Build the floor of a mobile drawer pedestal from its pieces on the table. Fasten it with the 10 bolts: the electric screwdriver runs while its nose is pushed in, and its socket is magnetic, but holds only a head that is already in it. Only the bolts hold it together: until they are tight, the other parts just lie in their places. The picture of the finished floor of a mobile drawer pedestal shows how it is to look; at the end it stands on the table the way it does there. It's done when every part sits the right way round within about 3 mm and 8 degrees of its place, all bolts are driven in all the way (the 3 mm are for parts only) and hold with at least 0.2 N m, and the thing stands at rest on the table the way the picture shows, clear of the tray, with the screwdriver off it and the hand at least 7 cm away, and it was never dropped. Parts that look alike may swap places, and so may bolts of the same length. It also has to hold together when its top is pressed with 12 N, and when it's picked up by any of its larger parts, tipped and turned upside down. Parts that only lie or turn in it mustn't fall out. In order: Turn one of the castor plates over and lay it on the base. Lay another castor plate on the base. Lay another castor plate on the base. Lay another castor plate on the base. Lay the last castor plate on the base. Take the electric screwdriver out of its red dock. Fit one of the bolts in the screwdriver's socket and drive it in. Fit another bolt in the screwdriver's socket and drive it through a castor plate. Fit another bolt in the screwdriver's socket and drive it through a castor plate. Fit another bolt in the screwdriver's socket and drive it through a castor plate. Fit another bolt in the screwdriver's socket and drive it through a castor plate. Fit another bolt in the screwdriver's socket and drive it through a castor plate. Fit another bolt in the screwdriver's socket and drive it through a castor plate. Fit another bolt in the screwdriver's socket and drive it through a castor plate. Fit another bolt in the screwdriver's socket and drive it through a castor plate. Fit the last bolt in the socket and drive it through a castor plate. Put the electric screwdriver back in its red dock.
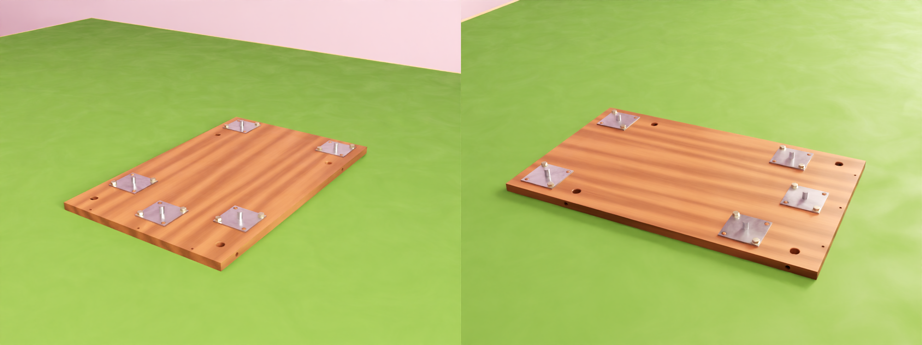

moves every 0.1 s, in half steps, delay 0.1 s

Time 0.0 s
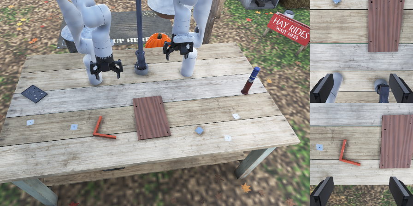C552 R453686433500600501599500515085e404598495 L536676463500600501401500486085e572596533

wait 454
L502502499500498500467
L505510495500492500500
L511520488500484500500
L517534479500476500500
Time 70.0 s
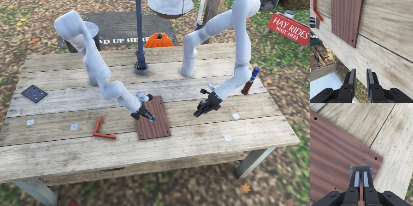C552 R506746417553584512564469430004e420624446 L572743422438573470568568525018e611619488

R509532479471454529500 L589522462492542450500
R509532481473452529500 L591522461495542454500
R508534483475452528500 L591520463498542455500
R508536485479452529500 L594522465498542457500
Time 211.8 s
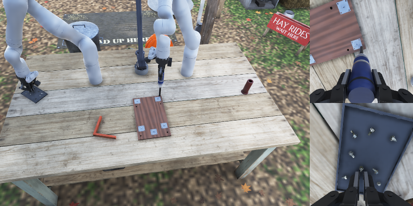C552 R308767486488599505465500406006e355618482 L520722478501600500516500599034e521609549

R500506500 L502500499
L500500500
R499504498 L500500500
R499504498 L500500500
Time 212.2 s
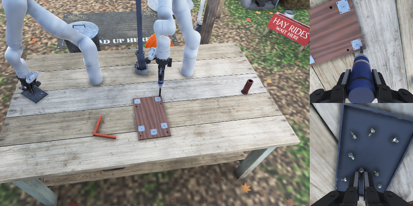C552 R308769486488599505465500406006e354618482 L520722478501600500516500599034e521609549

L500500500
R500504500 L500500500
L500500500
L500502500
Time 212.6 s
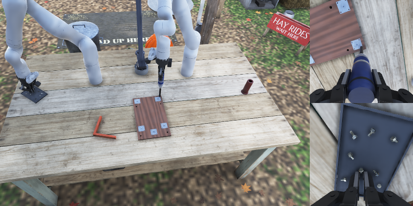C552 R308769486488599505465500406006e353618482 L520723478501600500516500599034e521609549

L500502500
L500502500
L500502500
hold
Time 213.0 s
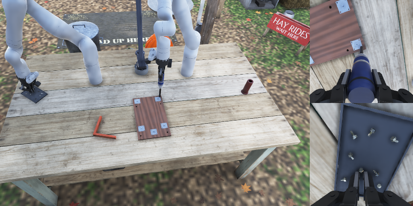C552 R308769486488599504465500406006e353618482 L520724478501600500516500599034e520610549

hold
hold
hold
hold
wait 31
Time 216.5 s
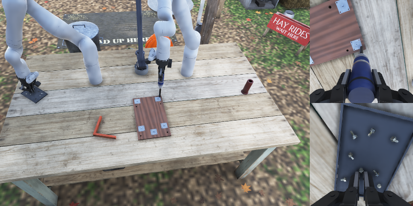C552 R308769486488599504465500406006e353618482 L520724478501600500516500599034e520610548

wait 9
R500504500500500500494
hold
hold
R500500500
hold
R500492500
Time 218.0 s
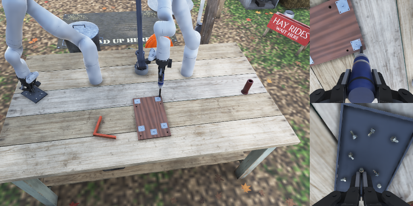C552 R308769486488599504465500406002e353618482 L520724478501600500516500599034e520610548

R502480499
R505472496
R514462492502498499500
R532456480
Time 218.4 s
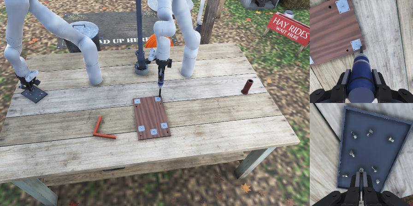C552 R309765486488599504465500406002e356616483 L520724478501600500516500599034e520610548

R553456466504496499500
R575468456505494496500
R585478449507492494500
R589486447507490494500
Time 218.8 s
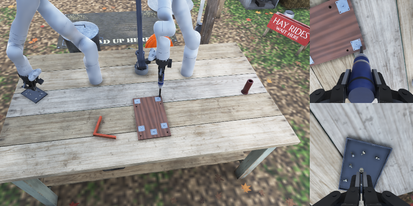C552 R322756478489599506468502405002e371610480 L520724478501600500516500599034e520610548

R587488448509488493500
R587488446508488491500
R587488446508486491500
R588488444508484491500
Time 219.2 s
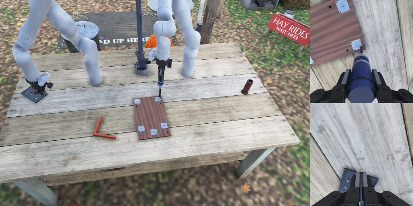C552 R341753466493599511477509403002e384608475 L520724478501600500516500599034e520610548

R588488446509484489500
R587488448509484487500e542502480
R588490450509482487500
R591492453511482487500
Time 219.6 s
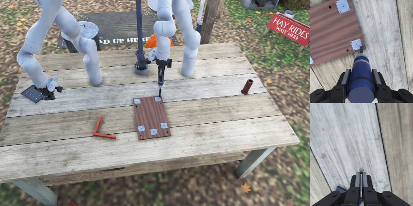C552 R357751456498599516488515402002e395607472 L520724478501600500516500599034e520610548

R592490457510480485500
R593492463508480485500
R594494467508480483500
R596498472510480483500 L500500500
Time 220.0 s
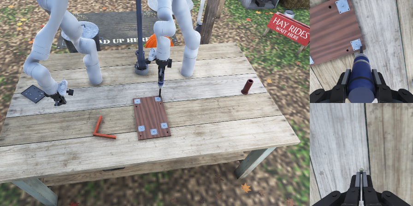C552 R377748446505597523504522403002e401608468 L520724478501600500516500599034e520610548

R595500477509480481500 L500504500
R598502480507480481500e519514474 L500506500
R598502480507480481500 L500508500
R599506484507478481500 L500510500
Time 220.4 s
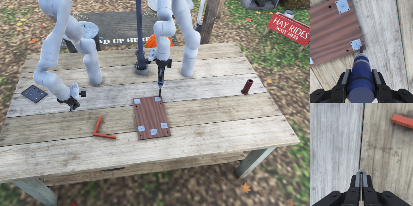C552 R401748441514594531525527407002e405611463 L520724478501600500516500599034e520610548

R599506490507480479500
R601506496507480479500 L500508500
R599506497505480480500
R598508501505482480500e521522471
